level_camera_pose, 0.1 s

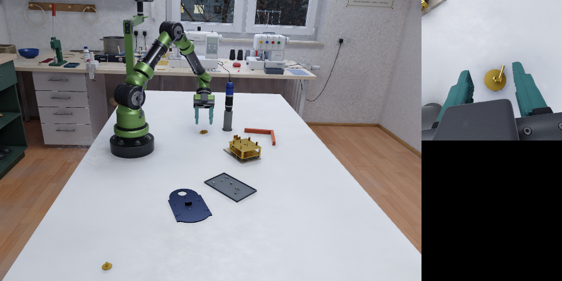R -8 517 1377, 4 72 -69, -100 0 -5, 52. Camera 571, 2 41 91, 100 -4 0
R498629594504572431400500495052

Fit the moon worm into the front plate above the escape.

R498629594507573432400500490055
